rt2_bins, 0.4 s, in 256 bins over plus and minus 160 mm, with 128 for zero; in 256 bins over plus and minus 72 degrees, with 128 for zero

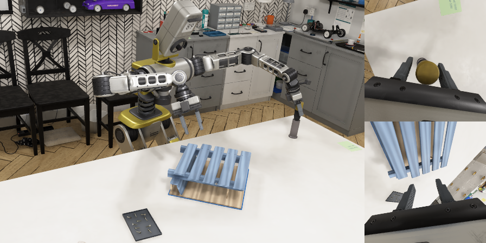R 482 -260 252, 54 -5 -84, 68 61 40, 49. L 545 500 151, 30 30 -91, 70 -71 0, 58. Base. Camera 1391 -1341 944, -61 67 -42, 72 69 7

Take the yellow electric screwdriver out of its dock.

0 128 128 128 128 128 128 141 130 130 124 128 128 128 120 128 128 128
